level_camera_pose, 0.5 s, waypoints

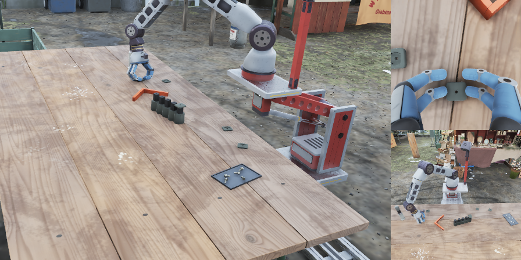R -215 777 2135, 19 94 -26, -81 0 -59, 25, tips 18 -22 129, 18 18 129, -18 25 130, -18 -24 131. Base. Camera 1544, 3 44 90, 100 -7 0
R446694784519594474419500441025t500500500i500500500m500500500r500500500 B500500500

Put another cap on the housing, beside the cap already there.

R446689784518595474419500442024i500500499m500495498r500505497
